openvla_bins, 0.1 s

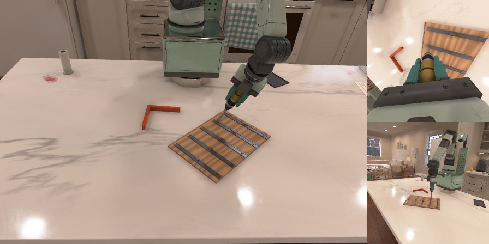R 172 -77 917, -33 54 78, 83 56 -4, 31. Camera 649, 4 -78 -62

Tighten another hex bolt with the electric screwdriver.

128 128 128 128 128 128 0
